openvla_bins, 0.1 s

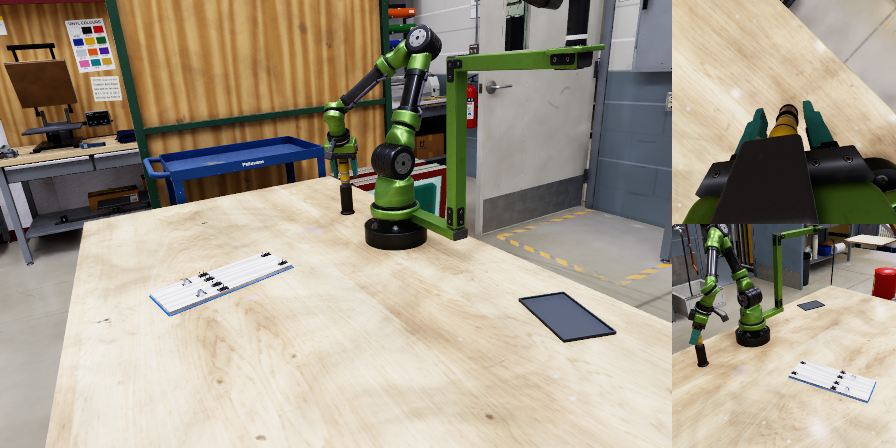R 32 -166 1487, 17 70 69, 97 0 -23, 52. Camera 473, -8 -94 -33

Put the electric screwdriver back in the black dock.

127 125 125 128 128 128 142
